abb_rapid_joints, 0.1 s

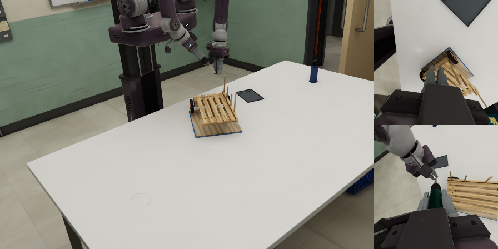R joints -5 -10 77 108 105 40 -155, 289 -30 297, 17 63 -75, 86 -47 -20, 31. L joints -14 40 37 112 140 16 -48, 315 87 176, 2 -19 -98, 98 -18 5, 9. Torso joints 882. Base. Camera 1249 -1344 794, -56 69 -47, 80 60 -8
T_ROB_R: MoveAbsJ [-5.1,-10.0,76.8,108.2,104.9,39.5,-154.7], vmax, fine, tool0;
T_ROB_R: g_MoveTo 30.9;
T_ROB_L: MoveAbsJ [-13.7,39.9,37.1,111.7,139.9,16.2,-47.9], vmax, fine, tool0;
T_ROB_L: g_MoveTo 9.3;
Set_torso [882.3];
Set_base [0.0,0.0,0.0];

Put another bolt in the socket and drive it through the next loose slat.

T_ROB_R: MoveAbsJ [-4.8,-10.2,76.6,108.5,104.6,39.6,-154.7], vmax, fine, tool0;
T_ROB_R: g_MoveTo 20.8;
T_ROB_L: g_MoveTo 9.7;
Set_base [-0.1,-0.2,0.0];
